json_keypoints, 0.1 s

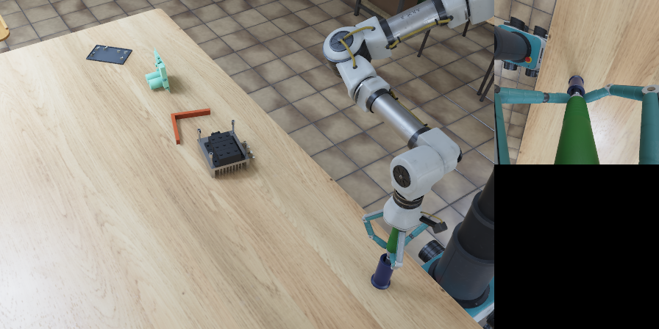R 432 -14 113, -1 4 -100, 98 -19 -2, 23, tips 0 -17 165, 15 9 165, -15 10 165. Base. Camera 1104 377 1141, -39 -58 -72, -84 54 1
{"arm": {"points": [433.6, -19.6, 233.0, 410.9, -10.2, 113.6, 452.7, -18.5, 112.7], "thumb": [0.0, -17.2, 165.0], "index": [15.2, 9.2, 165.4], "middle": [-15.3, 9.6, 165.3]}, "base": [0.0, 0.0, 0.000]}

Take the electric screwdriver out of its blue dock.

{"arm": {"points": [433.9, -20.1, 281.0, 418.4, -12.1, 161.5, 445.5, -17.3, 160.8], "thumb": [0.0, -0.6, 154.9], "index": [-6.9, -1.1, 152.3], "middle": [6.4, -2.0, 152.3]}, "base": [-0.1, -0.1, 0.000]}
